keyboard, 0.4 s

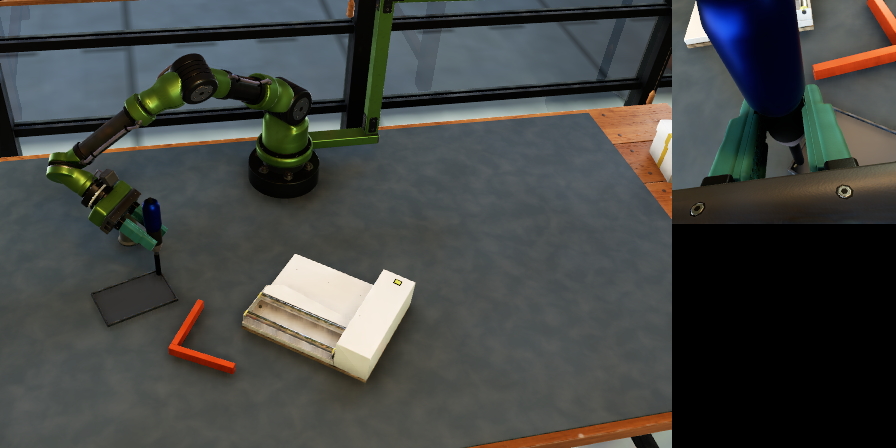R -281 1127 1157, 82 47 -33, -38 0 -93, 29. Camera 1243, 5 68 73, 100 -7 0

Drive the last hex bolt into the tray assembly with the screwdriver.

> d1 r6 q3 x29
